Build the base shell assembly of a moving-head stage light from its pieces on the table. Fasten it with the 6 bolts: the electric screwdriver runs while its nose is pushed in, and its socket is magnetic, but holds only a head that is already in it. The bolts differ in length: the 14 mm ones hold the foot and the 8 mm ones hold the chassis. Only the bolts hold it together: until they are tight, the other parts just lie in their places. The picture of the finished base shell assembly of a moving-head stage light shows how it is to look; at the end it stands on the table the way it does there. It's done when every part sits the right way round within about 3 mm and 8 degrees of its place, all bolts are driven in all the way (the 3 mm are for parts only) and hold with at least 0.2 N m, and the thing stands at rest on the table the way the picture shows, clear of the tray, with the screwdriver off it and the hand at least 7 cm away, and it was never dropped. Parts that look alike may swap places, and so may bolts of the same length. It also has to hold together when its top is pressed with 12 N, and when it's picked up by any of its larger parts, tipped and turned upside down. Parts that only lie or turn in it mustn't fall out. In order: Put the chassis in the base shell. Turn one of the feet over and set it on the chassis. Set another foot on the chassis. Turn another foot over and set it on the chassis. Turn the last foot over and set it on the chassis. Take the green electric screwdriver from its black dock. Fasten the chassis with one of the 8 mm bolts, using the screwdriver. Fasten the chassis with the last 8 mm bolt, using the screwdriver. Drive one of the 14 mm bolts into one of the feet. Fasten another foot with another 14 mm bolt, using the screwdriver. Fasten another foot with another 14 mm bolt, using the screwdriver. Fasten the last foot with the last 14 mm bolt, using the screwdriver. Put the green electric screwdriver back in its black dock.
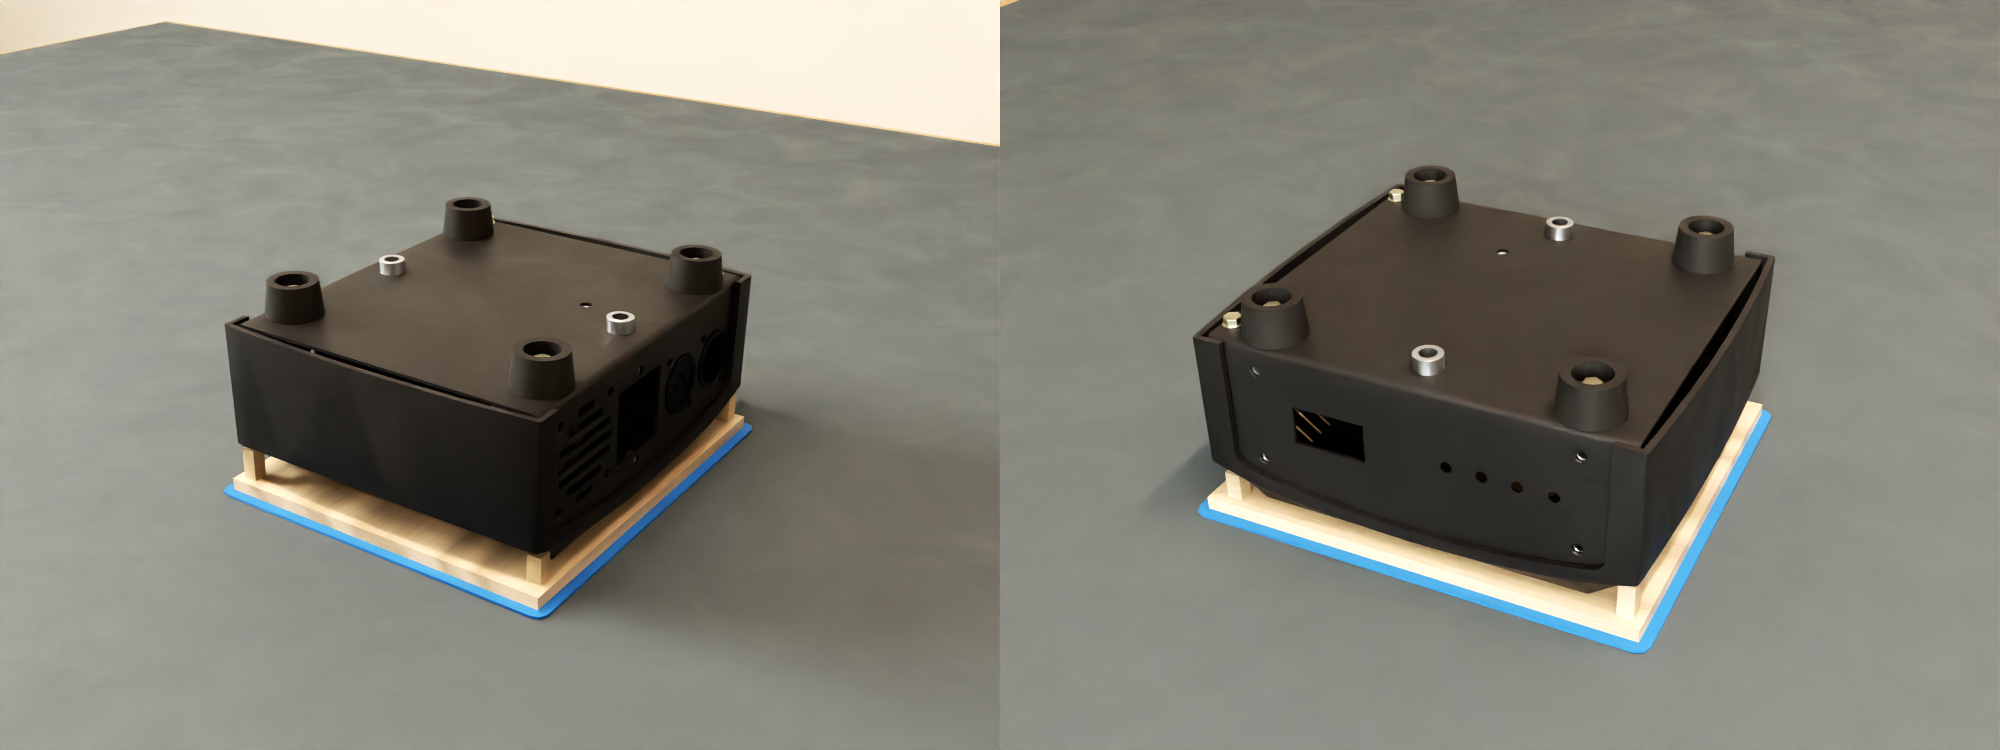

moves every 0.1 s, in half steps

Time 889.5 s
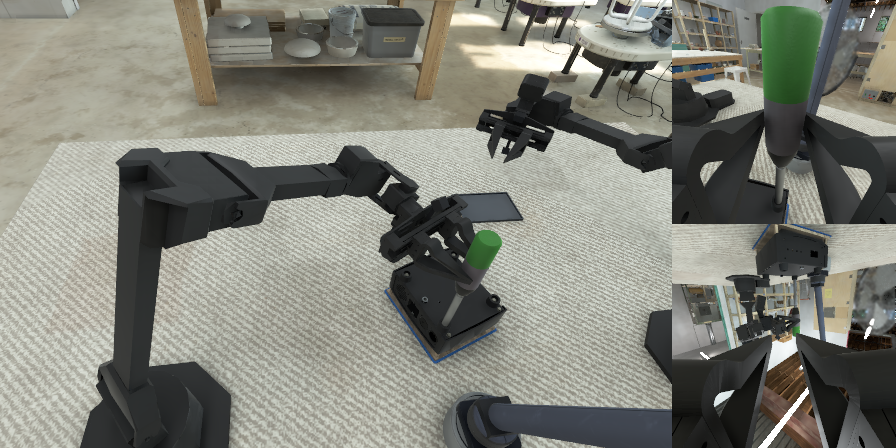C546 R585612402449515415585494448022 L551600322557516419418502443032

L496522500
hold
hold
hold
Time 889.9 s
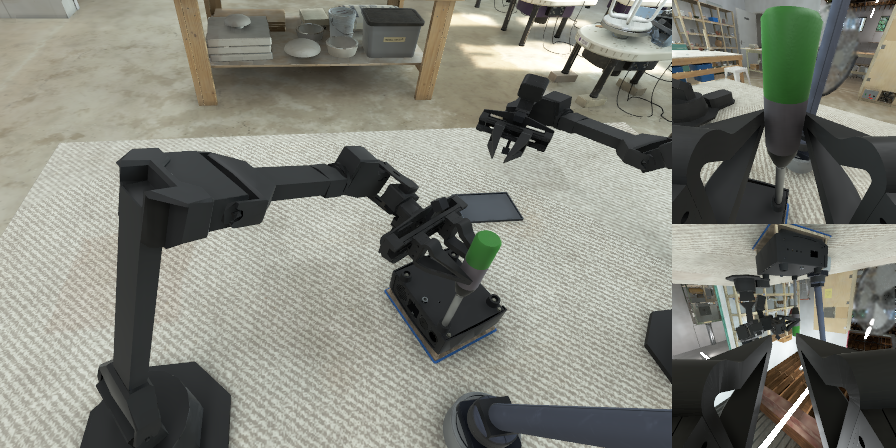C546 R585612402449515415585494448022 L551600322557516419418502443032

L496522500
hold
hold
hold
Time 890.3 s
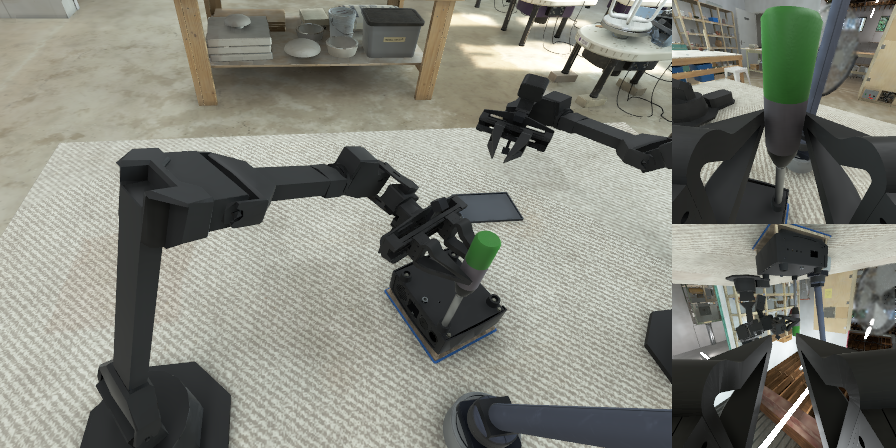C546 R585612402449515415585494448022 L551601322557516419418502443032

hold
hold
hold
hold
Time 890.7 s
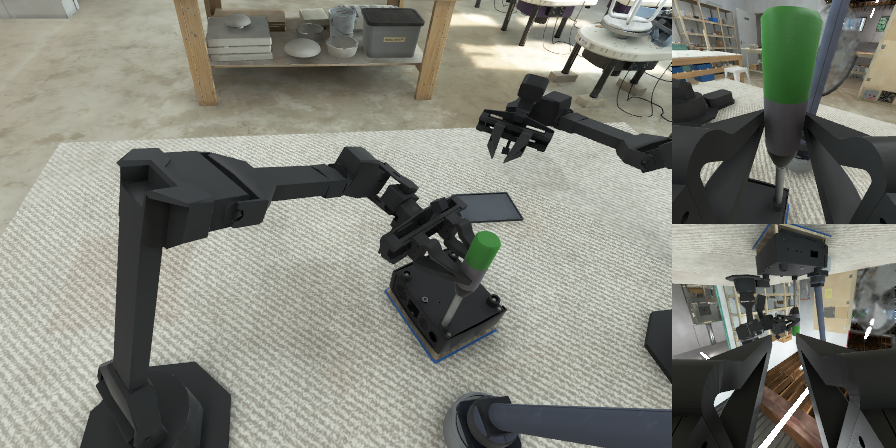C546 R585612402449515415585494448022 L551601322557516419418502443032

hold
hold
hold
hold
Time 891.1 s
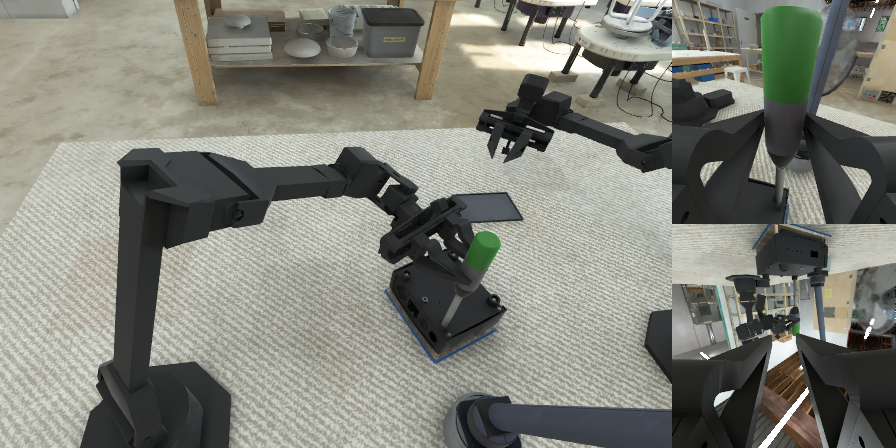C546 R585612402449515415585494448022 L551601322557516419418502443032

L496512499502500507500
L494502493502500505500
L494500493503500503500
L494502493
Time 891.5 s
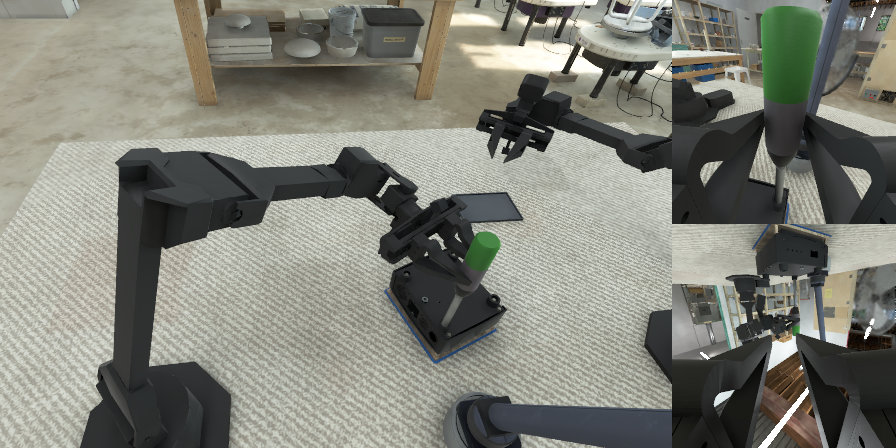C546 R585612402449515415585494448022 L551601322557516420418502442032

L496508494502502505500
L497510497
L497514497500502506500
L497516497
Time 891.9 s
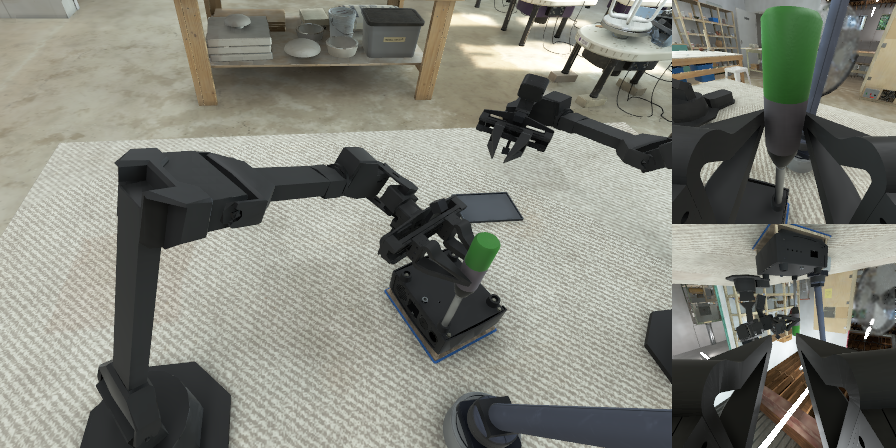C546 R585612402449515415585494448022 L551601322557516419418503442032

L499520497499502508500
L499522497
hold
L499522497499502508500
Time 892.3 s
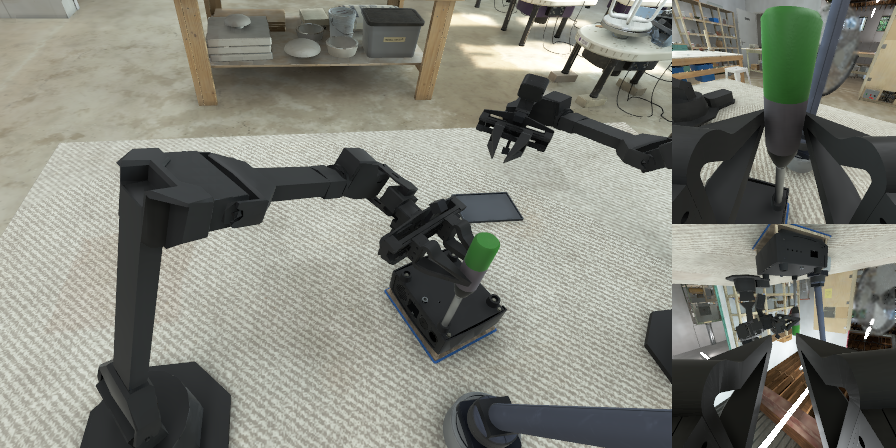C546 R585612402449515415585494448022 L551601322557515420418502442032

hold
hold
hold
hold
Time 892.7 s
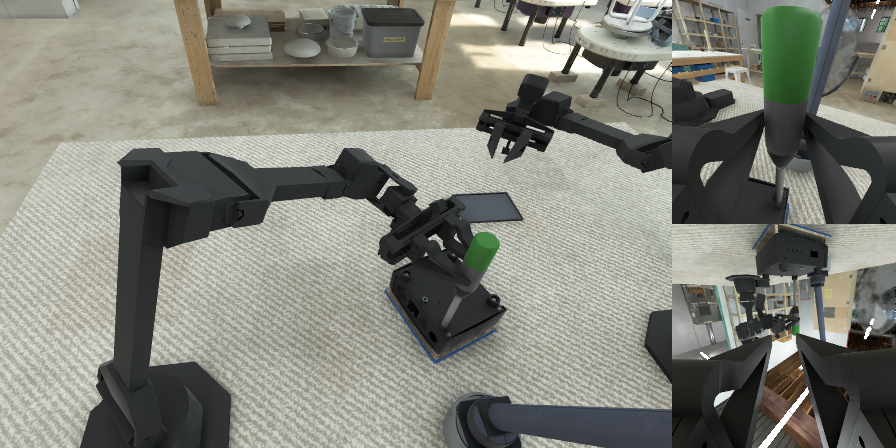C546 R585612402449515415585494448022 L551601322557515420418502442032

hold
hold
L498522495
hold
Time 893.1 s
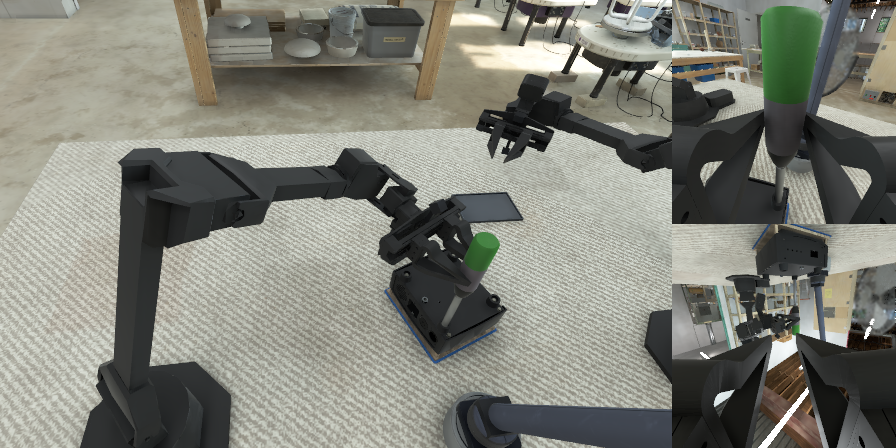C546 R585612402449515415585494448022 L551601322557515420418502442032

hold
hold
L498522495
hold
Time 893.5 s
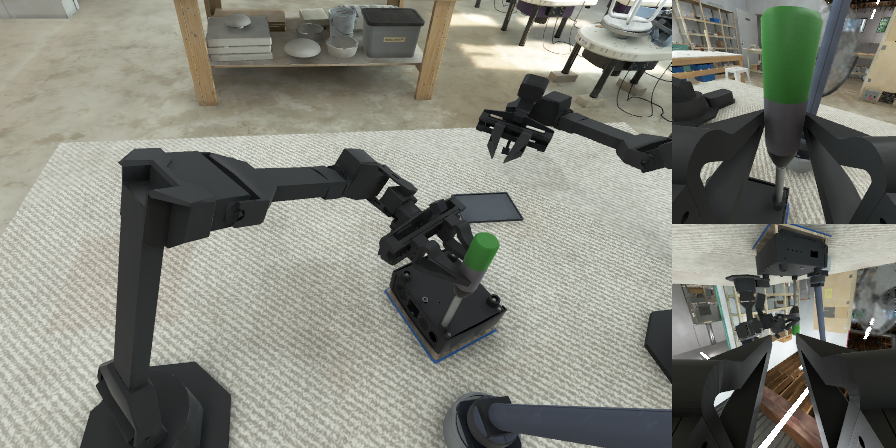C546 R585612402449515415585494448022 L551602322557515420418502442032

hold
hold
hold
hold
hold
L498524495
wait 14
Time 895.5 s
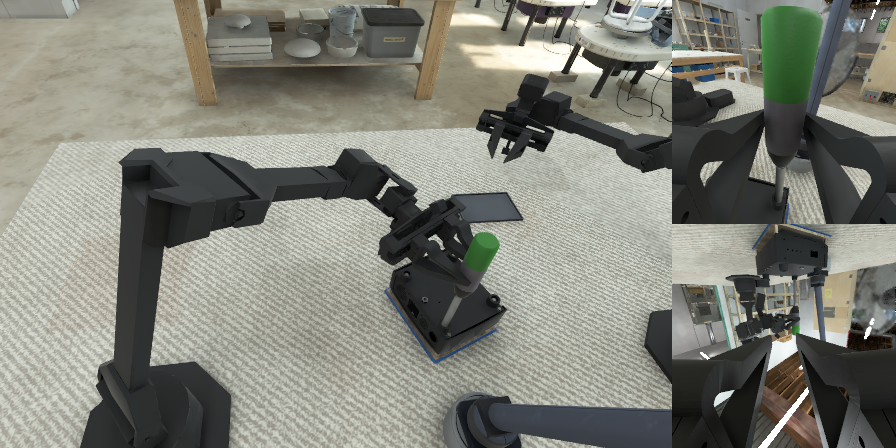C546 R585612402449515415585494448022 L551602322557515420418502442032

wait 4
L498520495
L498514495502502505500
L498504495503502503500
L498490495504502500500
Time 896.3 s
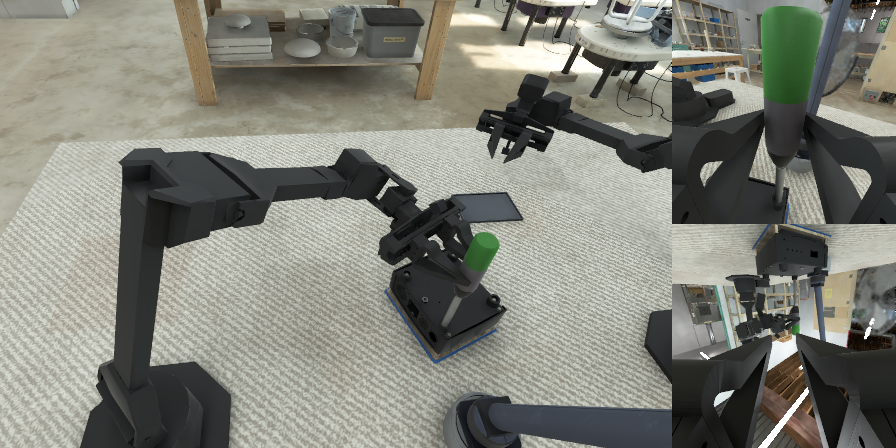C546 R585612402449515415585494448022 L551602322557515420418502442032

L498478495505502498500
L498470495506502496500
L500464496507502494500
L500458496505502493500
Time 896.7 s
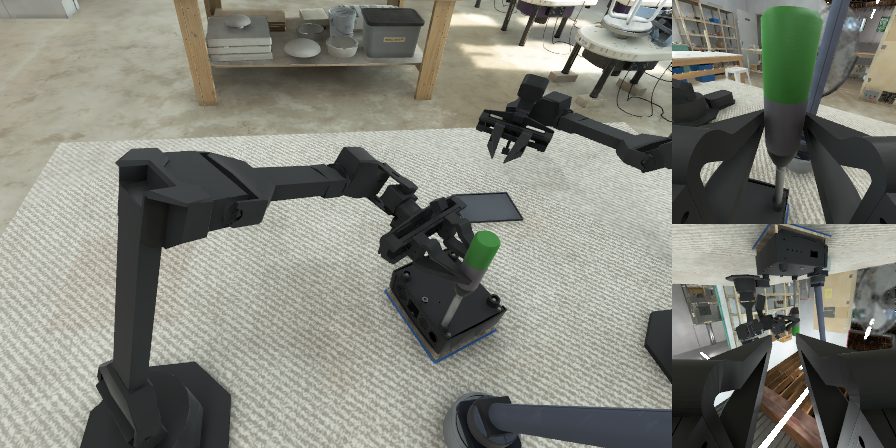C546 R585612402449515415585494448022 L551601322557515419418502442032

L499450497505500491500
L497436501
L492424505504496491500
L480414514501492492500
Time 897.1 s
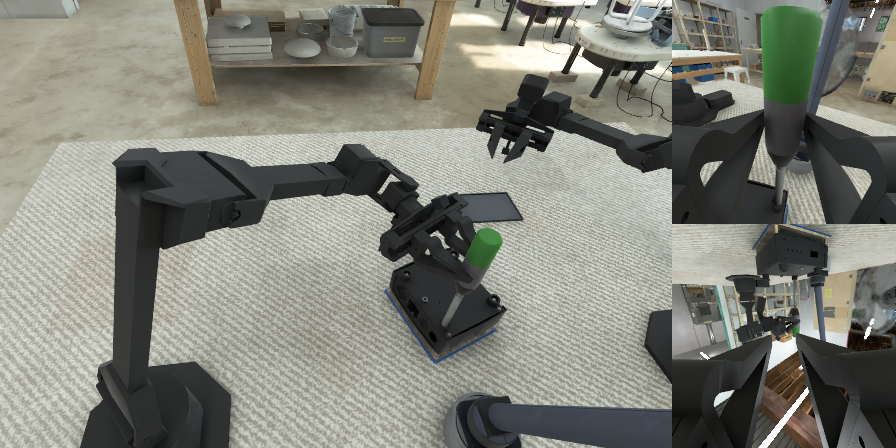C546 R585612402449515415585494448022 L551599322557516419418502443032

L464416527501486492500
L447430544503480493500
L431440555503474493500
L422448562505470493500
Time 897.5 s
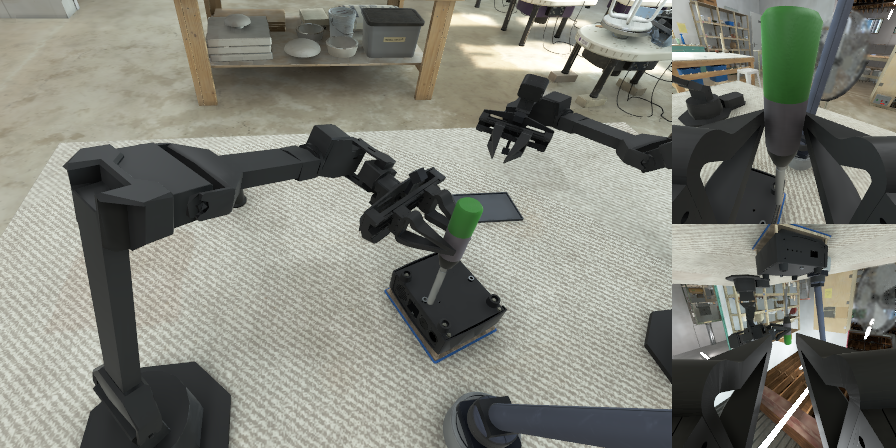C546 R585612402449515415585494448022 L543592329566515426425501434032

L416450566505468493500
L416454566504468495500
L417456564504468495500
L417458564504468495500
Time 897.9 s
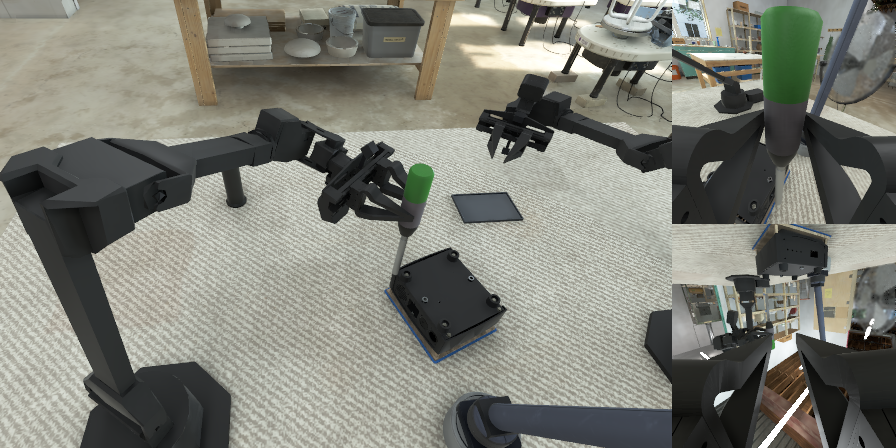C546 R585612402449515415585494448022 L530589341578516439438501421032

L417460564504468495500
L416462566504468495500
L417464569504468495500
L418466567506468496500
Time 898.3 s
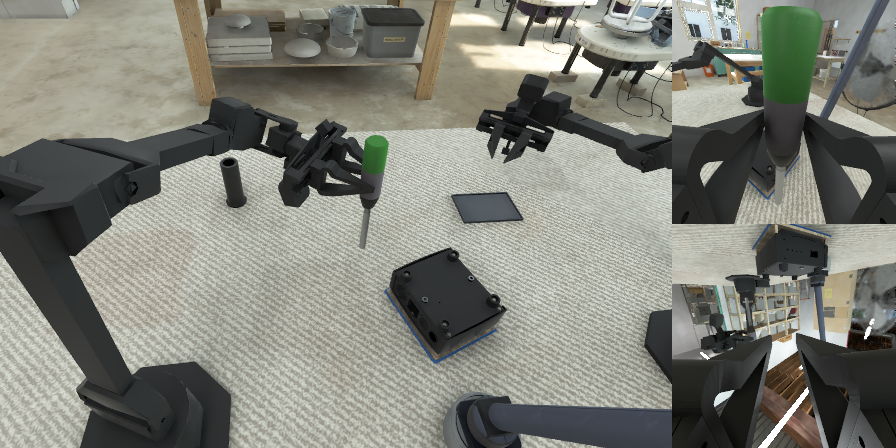C546 R585612402449515415585494448022 L517587354588515454454501411032

L418466567506468496500
L419462569508468497500
L420464572508468497500
L421472577505468498500
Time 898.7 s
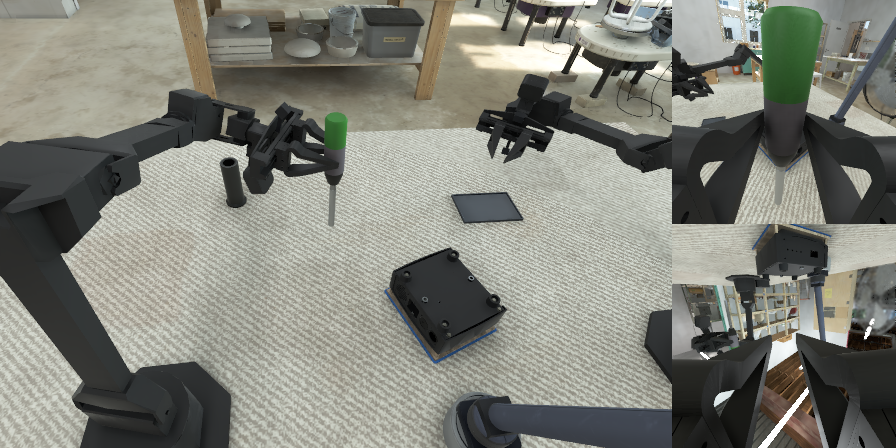C546 R585612402449515415585494448022 L504585366594515471470501404032

L420476578505466498500
L420480578505466498500
L419482580505466498500
L419478580505466498500
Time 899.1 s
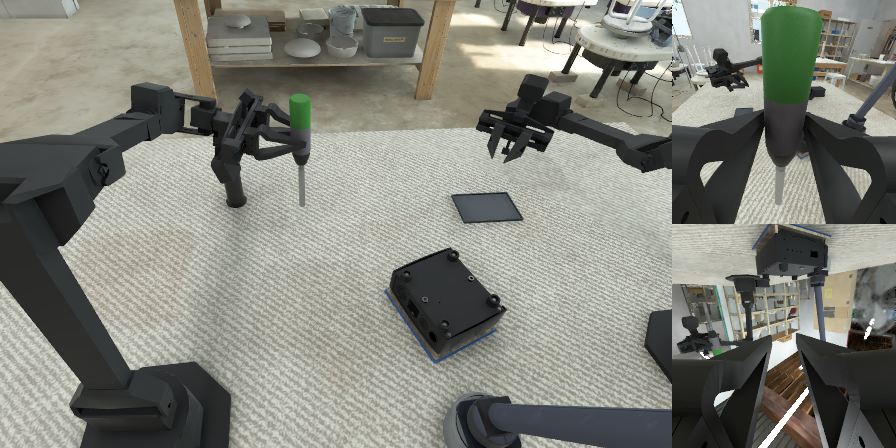C546 R585612402449515415585494448022 L491585377598516488488501401032

L421476583506466496500
L419476582506466496500
L419478580506466496500
L419480580505466498500
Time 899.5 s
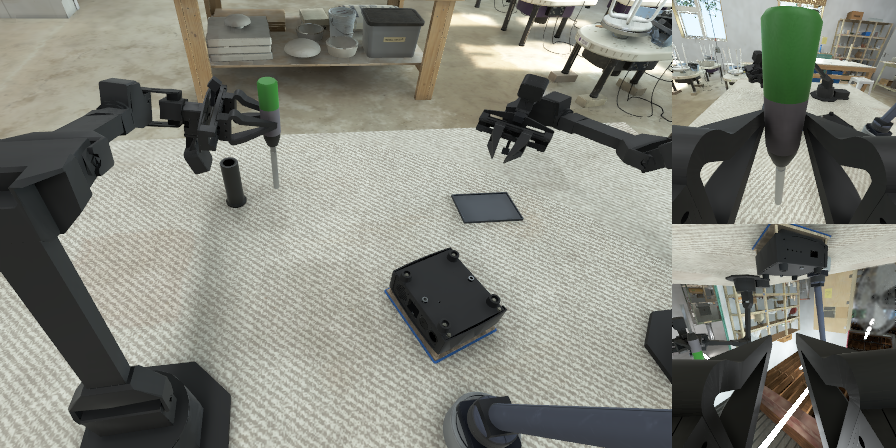C546 R585612402449515415585494448022 L479585390598516506506501400032

L419480580507466498500
L421480581507466498500
L419480582507466498500
L419480580507466498500
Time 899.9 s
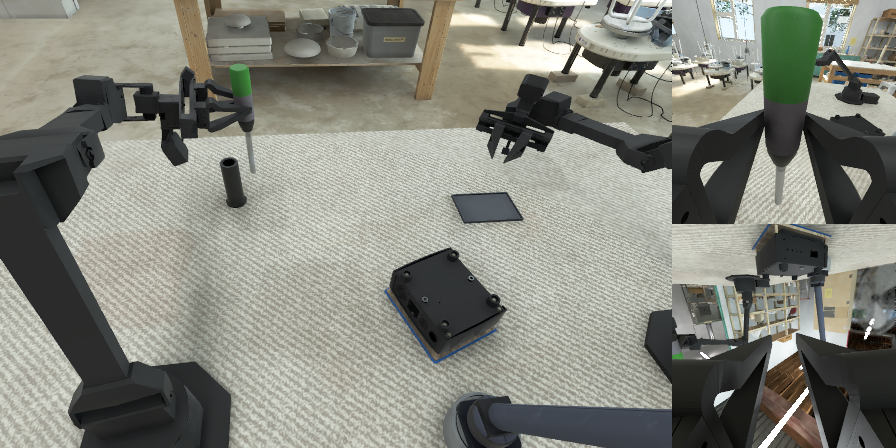C546 R585612402449515415585494448022 L468585400596517522522501402032

L420480578507468498500
L425478572508470497500
L436478561508474497500
L451476548508480497500
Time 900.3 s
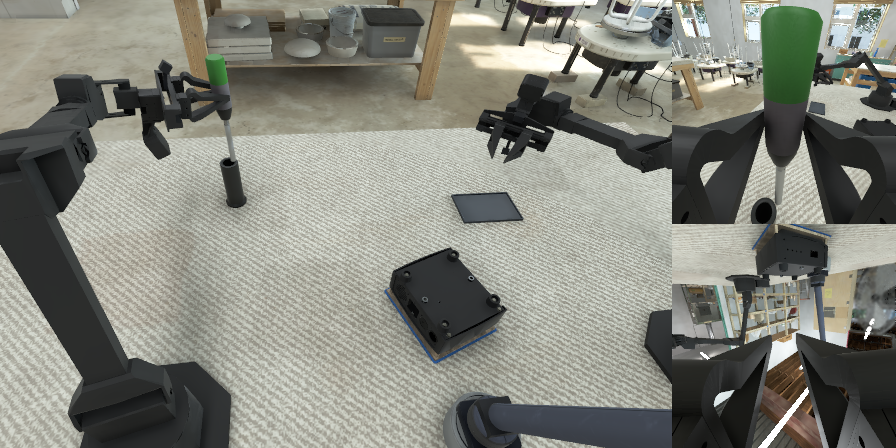C546 R585612402449515415585494448022 L454586412591516539539501408032

L468474533509486499500
L481474521
L491472512
L495472507507496498500
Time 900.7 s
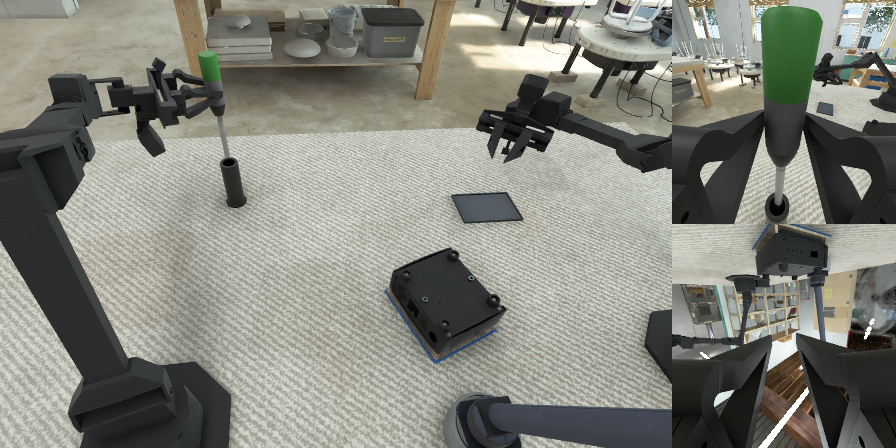C546 R585612402449515415585494448022 L452586415589516542542502409032

hold
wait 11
L499478502
L501488498505500498500
L501500498503500497500
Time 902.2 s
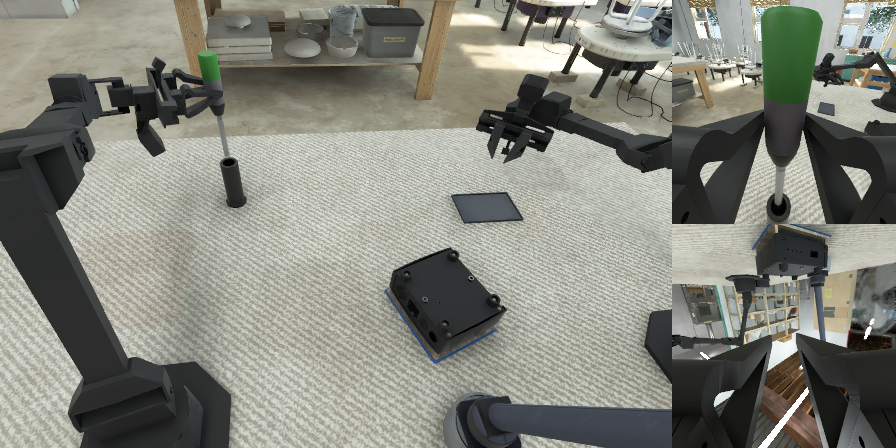C546 R585612402449515415585494448022 L452586415589516543543502410032

L501514498
L501528498
L500542500
L500556500
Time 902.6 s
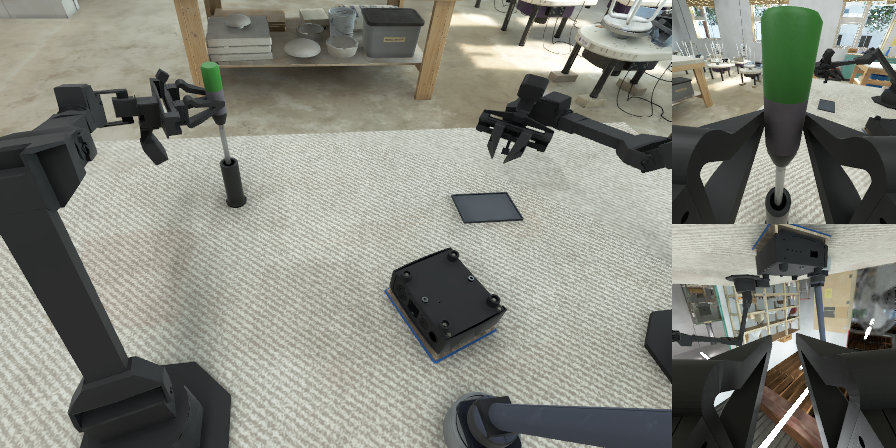C546 R585612402449515415585494448022 L452592415589516542542503409032

L499566502
L501572503504498495500
L501572503
L501566503
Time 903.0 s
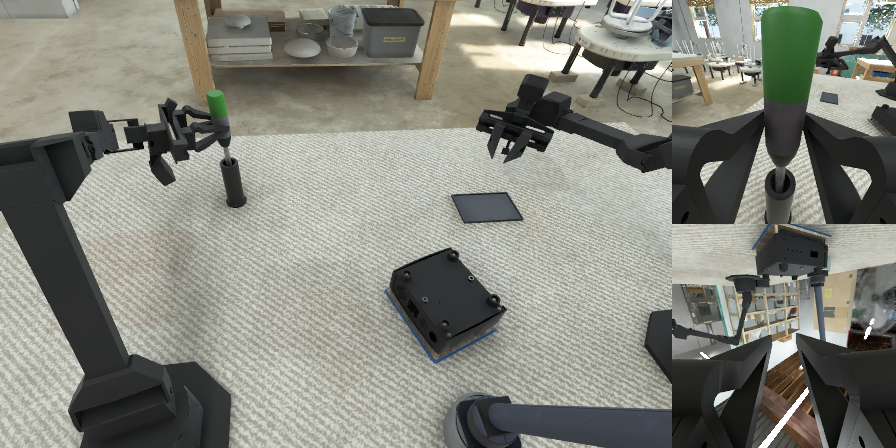C546 R585612402449515415585494448022 L452604415589516542542503409032

L501554503
L501538503
L501522503
L501510503
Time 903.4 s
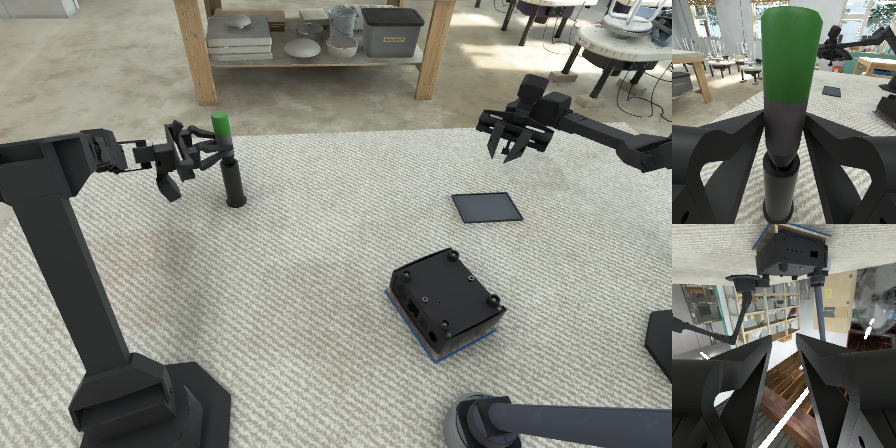C546 R585612402449515415585494448022 L452615415589515542542503409032

L501500503
L501494503
hold
hold
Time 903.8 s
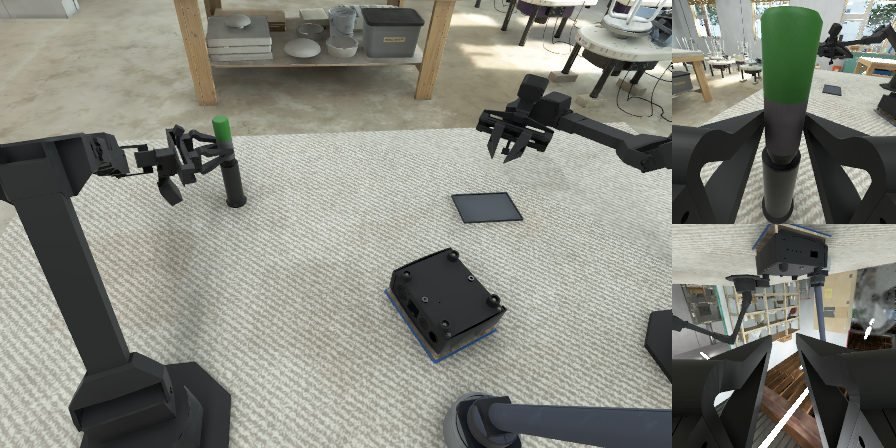C546 R585612402449515415585494448022 L452617415589515542542502410032

hold
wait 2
L500488504503500499518
hold
hold
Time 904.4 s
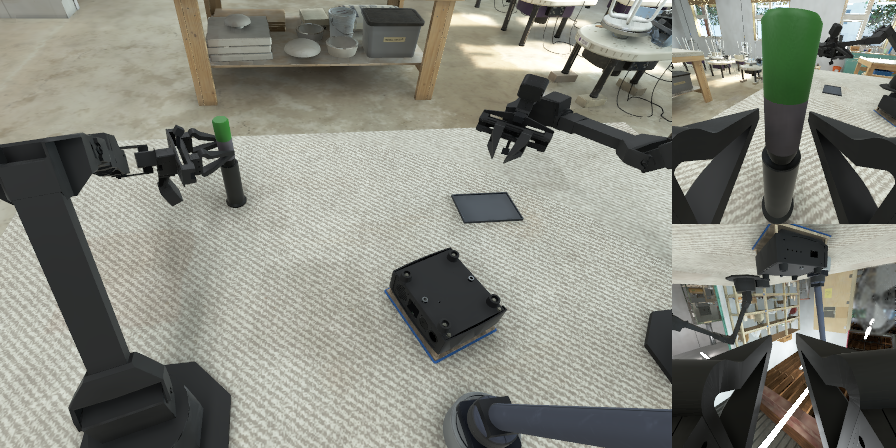C546 R585612402449515415585494448022 L452618415589515542543502410049

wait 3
L499484502
L494476498506500500500
L488464491508500501505
L474460484
L459458478
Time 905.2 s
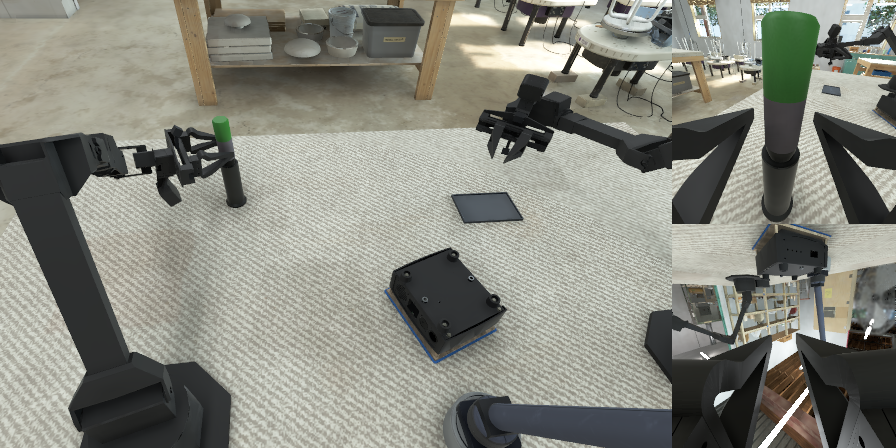C546 R585612402449515415585494448022 L451617414590515542542502409055

L447456471
L438458467506500502500
L437456469
L440454472507500503500
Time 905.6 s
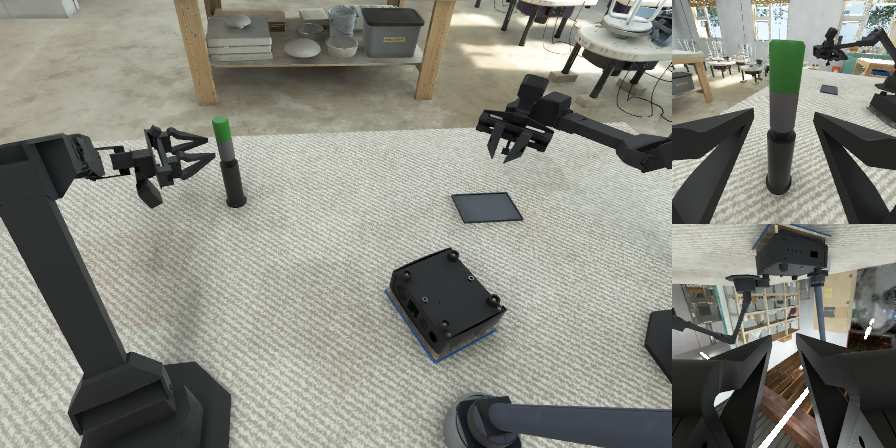C546 R585612402449515415585494448022 L442615410589515542542502409055

L452456479
L465456486
hold
L490462498
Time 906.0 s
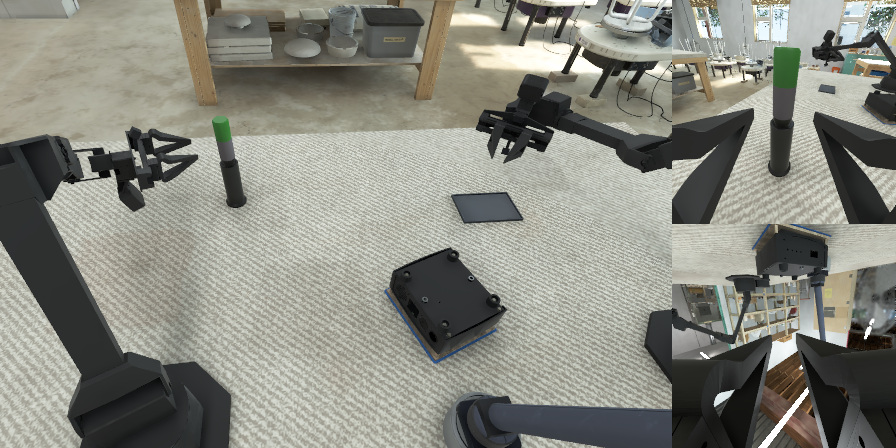C546 R585612402449515415585494448022 L436614406589514542543502410055

hold
hold
L497466501509500505500
hold
hold
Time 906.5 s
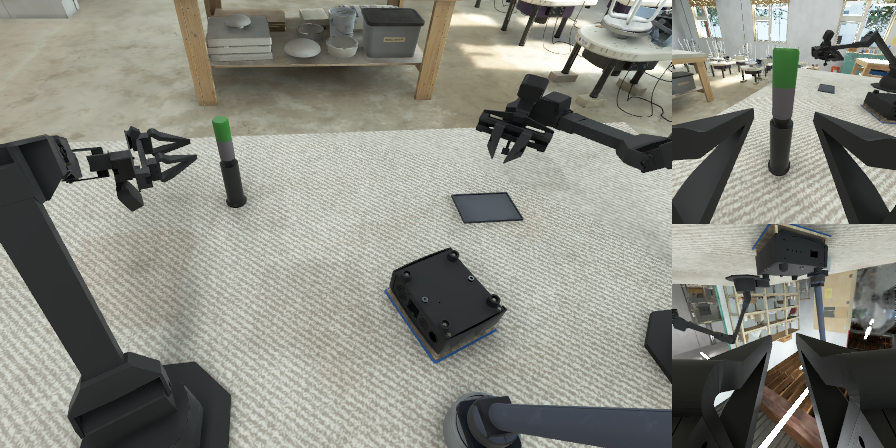C546 R585612402449515415585494448022 L435614406590515542542502409055

L497466503
hold
hold
hold
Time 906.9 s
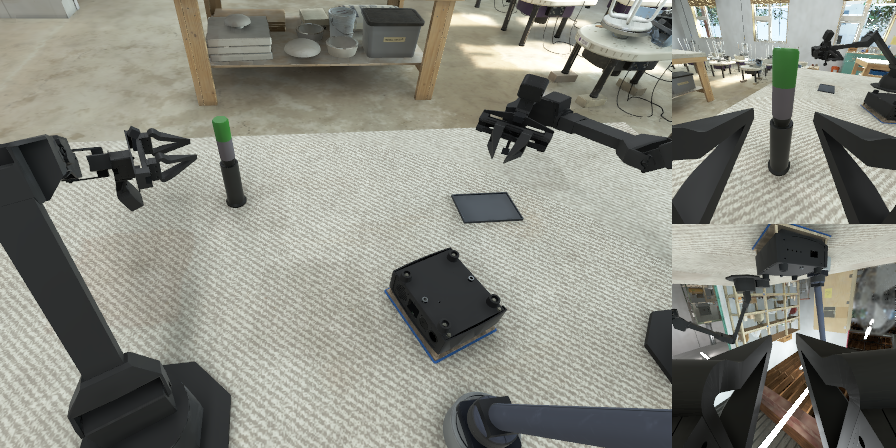C546 R585612402449515415585494448022 L435613406590515542542502409055

hold
hold
hold
hold
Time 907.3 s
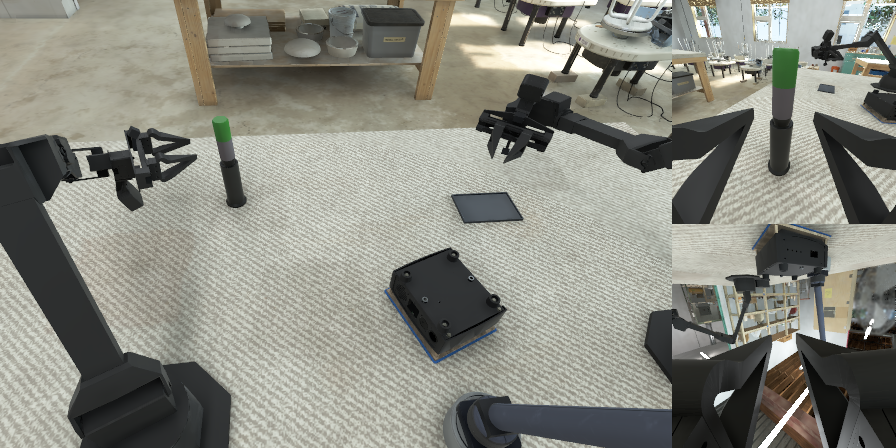C546 R585612402449515415585494448022 L435613406590515542542502409055

done
